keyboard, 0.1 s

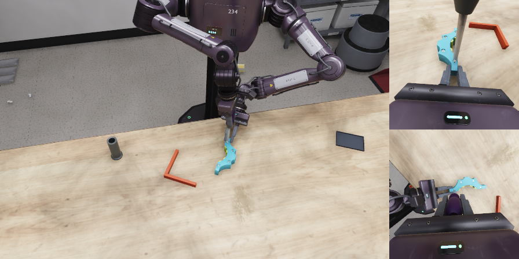R 137 924 778, 17 98 -7, -36 0 -93, 29. L 143 1079 800, -29 58 -76, -94 -1 35, 15. Base. Camera 1108, 0 79 62, 100 0 0

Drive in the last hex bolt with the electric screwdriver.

R> f1 x29 L> x15
